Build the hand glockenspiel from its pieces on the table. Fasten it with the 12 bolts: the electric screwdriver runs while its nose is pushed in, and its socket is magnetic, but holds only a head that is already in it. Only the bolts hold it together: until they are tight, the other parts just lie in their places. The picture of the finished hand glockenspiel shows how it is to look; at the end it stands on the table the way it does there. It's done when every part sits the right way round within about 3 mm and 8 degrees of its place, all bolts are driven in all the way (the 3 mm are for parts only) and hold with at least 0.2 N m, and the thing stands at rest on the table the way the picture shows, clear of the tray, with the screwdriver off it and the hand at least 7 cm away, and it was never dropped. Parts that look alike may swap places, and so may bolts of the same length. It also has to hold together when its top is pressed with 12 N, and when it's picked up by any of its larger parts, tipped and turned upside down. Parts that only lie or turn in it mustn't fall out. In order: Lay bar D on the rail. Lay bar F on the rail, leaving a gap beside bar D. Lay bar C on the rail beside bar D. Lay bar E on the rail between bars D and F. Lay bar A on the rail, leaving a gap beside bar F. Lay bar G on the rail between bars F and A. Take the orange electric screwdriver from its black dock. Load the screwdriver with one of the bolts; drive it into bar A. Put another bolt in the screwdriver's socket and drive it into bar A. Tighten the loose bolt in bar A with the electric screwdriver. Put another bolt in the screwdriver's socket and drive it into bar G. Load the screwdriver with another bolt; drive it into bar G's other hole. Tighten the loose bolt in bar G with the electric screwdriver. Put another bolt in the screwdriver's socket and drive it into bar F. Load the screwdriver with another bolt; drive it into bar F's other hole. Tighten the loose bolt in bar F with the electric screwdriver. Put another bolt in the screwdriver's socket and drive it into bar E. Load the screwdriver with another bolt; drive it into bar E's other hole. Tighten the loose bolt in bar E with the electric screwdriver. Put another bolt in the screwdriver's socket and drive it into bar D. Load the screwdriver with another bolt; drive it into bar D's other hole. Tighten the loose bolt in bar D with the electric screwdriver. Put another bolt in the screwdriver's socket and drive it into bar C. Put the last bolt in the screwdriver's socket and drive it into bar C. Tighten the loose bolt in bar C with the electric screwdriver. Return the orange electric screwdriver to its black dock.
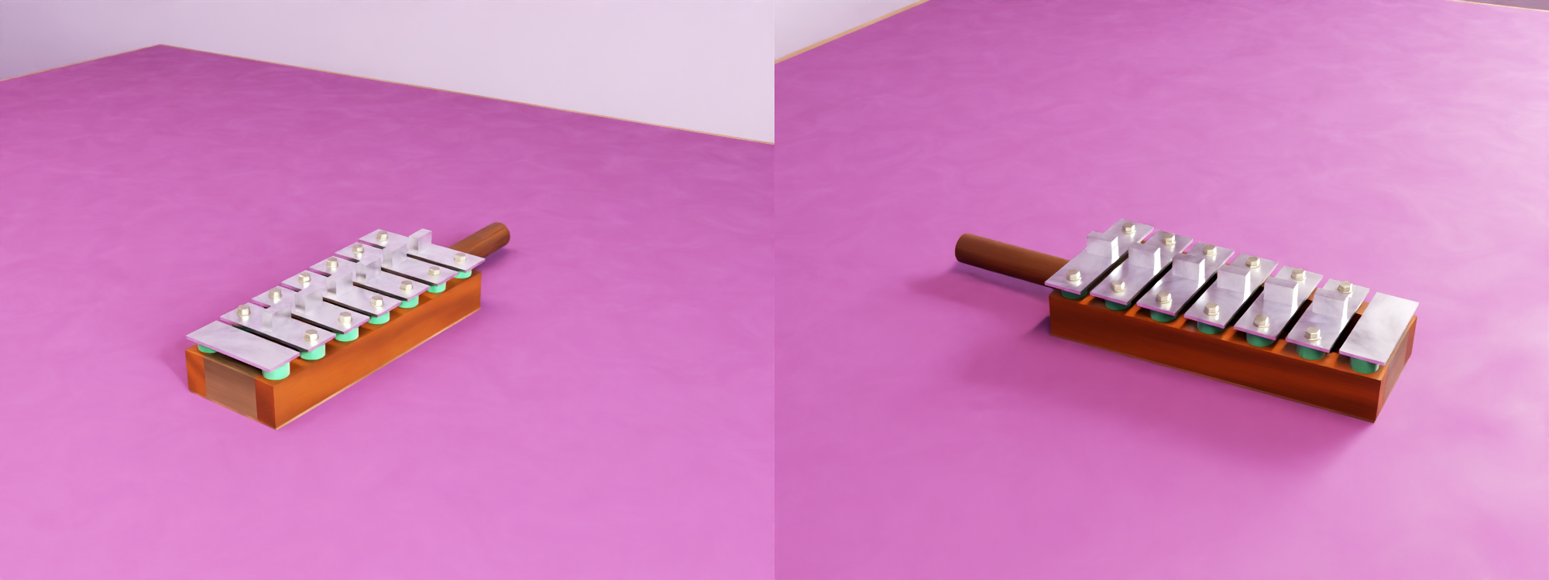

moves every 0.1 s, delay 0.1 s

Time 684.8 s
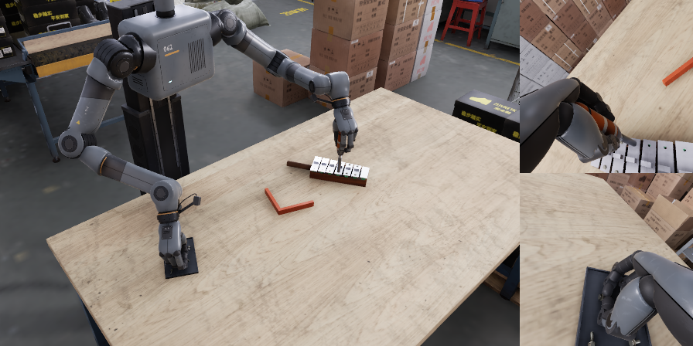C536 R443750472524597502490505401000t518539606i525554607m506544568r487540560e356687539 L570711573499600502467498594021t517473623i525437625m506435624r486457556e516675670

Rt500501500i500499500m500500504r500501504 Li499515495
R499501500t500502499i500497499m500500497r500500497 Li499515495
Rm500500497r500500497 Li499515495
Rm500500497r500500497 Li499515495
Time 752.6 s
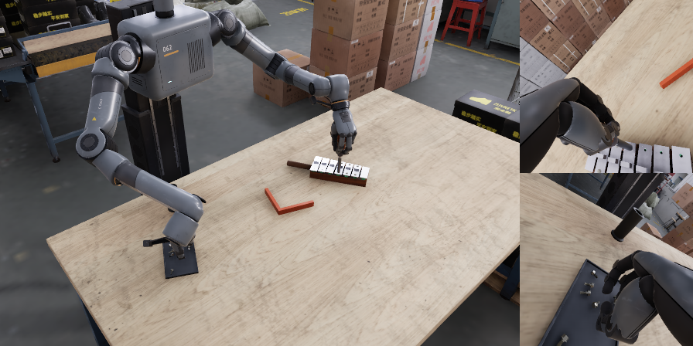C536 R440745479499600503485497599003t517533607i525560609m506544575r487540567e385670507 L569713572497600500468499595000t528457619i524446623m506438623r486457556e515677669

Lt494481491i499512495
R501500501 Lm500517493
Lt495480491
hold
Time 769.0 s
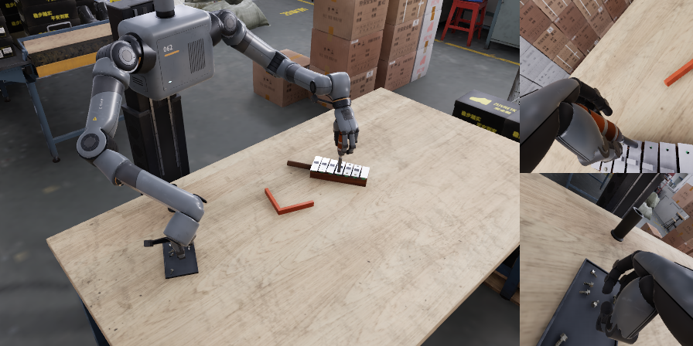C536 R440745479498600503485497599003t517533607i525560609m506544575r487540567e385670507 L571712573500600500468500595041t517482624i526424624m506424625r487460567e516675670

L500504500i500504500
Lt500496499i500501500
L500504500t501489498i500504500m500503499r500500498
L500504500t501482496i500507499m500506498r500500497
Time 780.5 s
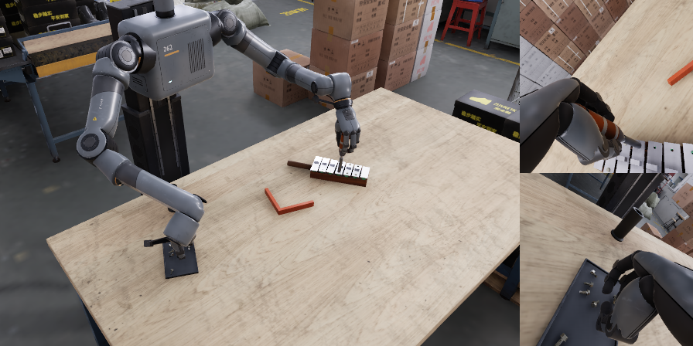C536 R440745479498600503485497599003t517533607i525560609m506544575r487540567e385670507 L573712573501600500468500595026t517479624i525437625m506434625r487460567e516675669

Lt503470491i499512495m500515494r500500497
Lt503466488i499516494m500516493
Lm500516493r500500497
Lt503466488m500517493r500500497
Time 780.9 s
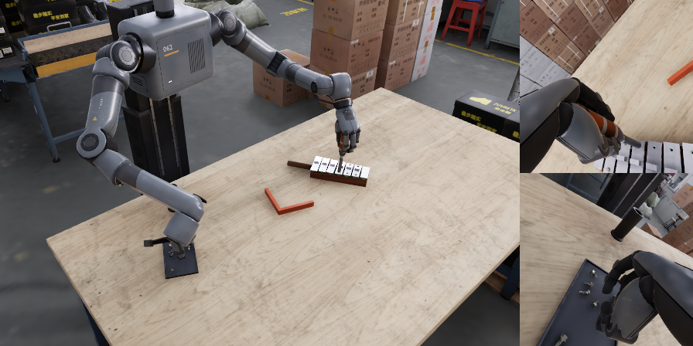C536 R440745479498600503485497599003t517533607i525560609m506544575r487540567e385670507 L572712573501600500468500595022t517476623i525438624m506437624r487460564e516675669

Lr500500497
Li499516494r500500497
Lr500500497
hold
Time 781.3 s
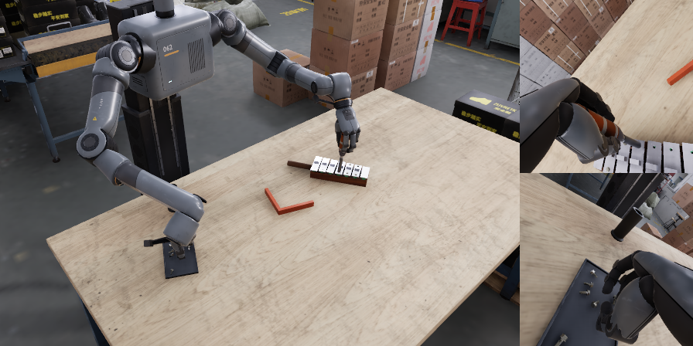C536 R440745479498600503485497599003t517533607i525560609m506544575r487540567e385670507 L572712573501600500467500595022t517476624i525438624m506437625r487460560e516675669

Lr500499498
hold
Lr500499499
Lr500499499
Lt504466487r500499499
Lr500499499
Lm500518492
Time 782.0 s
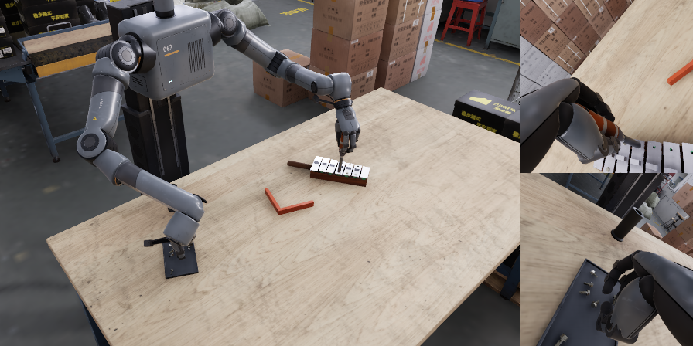C536 R440745479498600503485497599003t517533607i525560609m506544575r487540567e385670507 L572712573501600500467500595022t517476624i525438624m506437625r487458557e516675669

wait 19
Li499515495
hold
hold
L500502500
hold
L500501500
L500500501
hold
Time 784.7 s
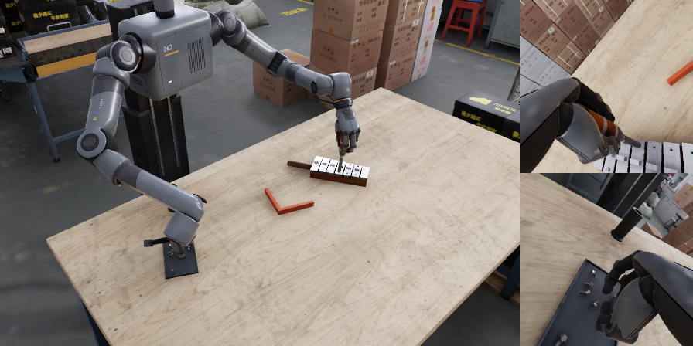C536 R440745479498600503485497599003t517533607i525560609m506544575r487540567e385670507 L572712573501600500468500595022t517475623i525438624m506437625r486458556e516675669

Li499516494
hold
hold
L500501500
hold
hold
Lm500518491
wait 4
Lt505467487
hold
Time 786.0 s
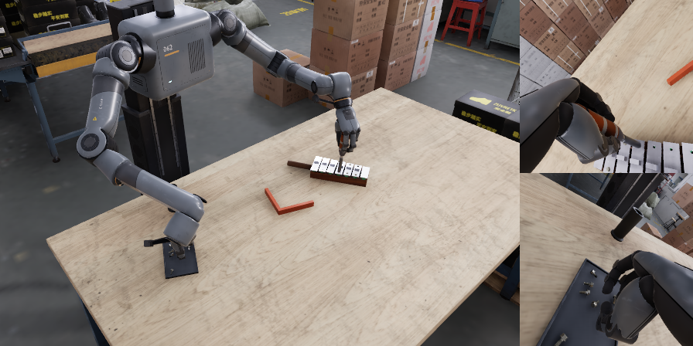C536 R440745479498600503485497599003t517533607i525560609m506544575r487540567e385670507 L572712573501600500468500595022t517475623i525438624m506437625r486458556e516675669

hold
Lt504467488
hold
Lt503467488
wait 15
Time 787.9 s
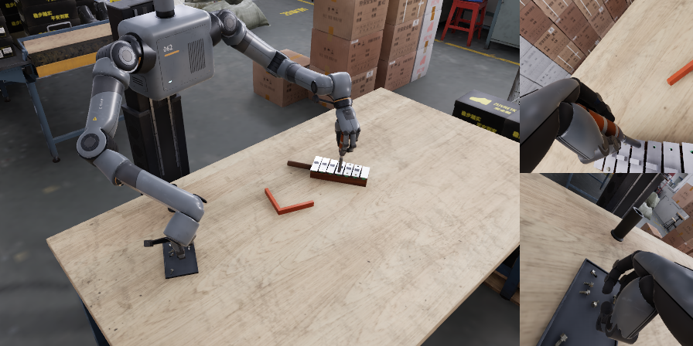C536 R440745479498600503485497599003t517533607i525560609m506544575r487540567e385670507 L572712573501600500468500595021t518475623i525438624m506437625r486458556e516675669

hold
R500500500499499501500
R499502500498497504500
R498505500496495508500
R499506500495494509500 Lt502467488
R499505500494494509500
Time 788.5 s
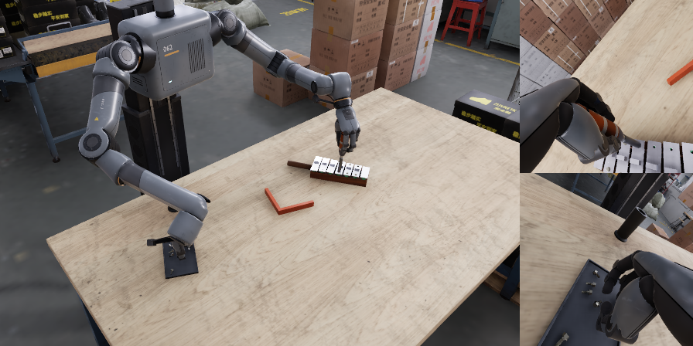C536 R439746479490600498480500598003t517533607i525560609m506544575r487540567e388670507 L572712573501600500468500595021t518475623i525438624m506437625r486458556e516675669

R500505500494494509500
R501507501494494509500
R501507501 Lt503467488
R500506501
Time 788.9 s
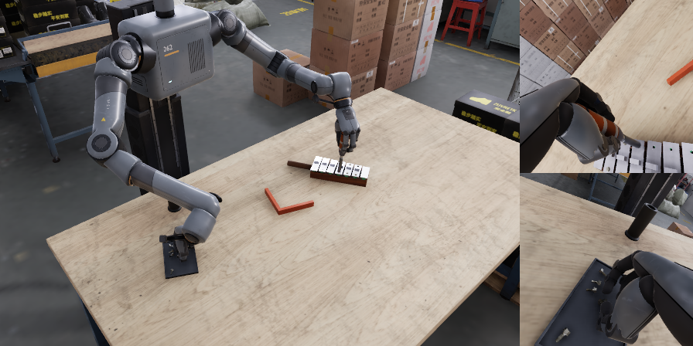C536 R439749479478597489471505596003t517533607i525560609m506544575r487540567e393671507 L572712573501600500467500595021t517475623i525438624m506437625r486458556e516675669

R500503500
R500502500
hold
Rt500499501
R500501500
Rt500501501i500498501
Rt500502500i500499500m500500499r500500499
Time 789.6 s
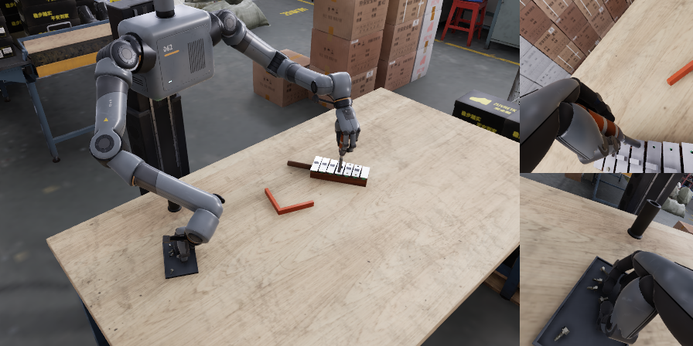C536 R439750479478597488471505596002t518533607i525560609m506544575r487540567e393671507 L572712573501600500468500595021t517475623i525438624m506437625r486458556e516675669

Rt500504498i500496498m500500497r500500497
Rt500505498i500496498
Rm500500497r500500497
Rm500500497r500500497
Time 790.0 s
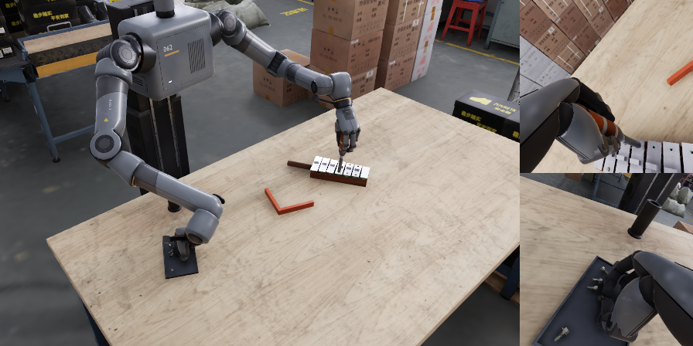C536 R439750479478597488471505596000t518538606i525556607m506544572r487540564e393671507 L572712573501600500468500595021t517476623i525438624m506437625r486458556e516675669

Rt500502500i500499500m500500497r500500497
R500500500i500499500m500500497r500500497
R500501499t500502500i500498500m500500497r500500497
Rm500500497
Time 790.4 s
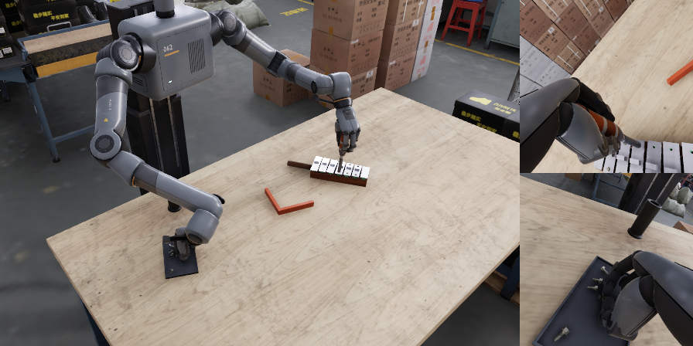C536 R439750479478597488471505596000t518540605i525555607m506544568r487540560e393671507 L572712573501600500468500595021t517475623i525438624m506437625r486458556e516675669

R500502500t500500501i500500501m500500497r500501498
Rm500500499r500502499
R500501500i500499500m500500501r500501501
Rt500502500i500498500m500500501r500501500
